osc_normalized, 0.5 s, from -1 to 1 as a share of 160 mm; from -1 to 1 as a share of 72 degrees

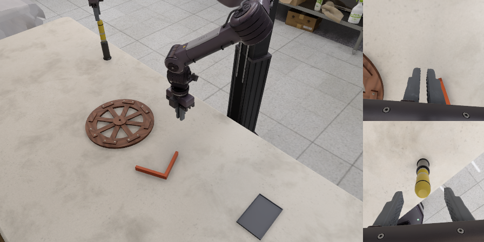R 541 -498 1021, 0 0 -100, -29 -96 0, 62. L 407 259 893, 0 0 -100, -35 94 0, 9. Base. Camera 758 1070 1739, -29 -65 -70, -91 41 -1

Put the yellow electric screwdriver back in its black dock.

[0.000, 0.004, 0.045, 0.000, 0.000, 0.000, -0.13, 0.000, 0.000, 0.000, 0.000, 0.000, 0.000, 0.82, 0.000, 0.000, 0.000]
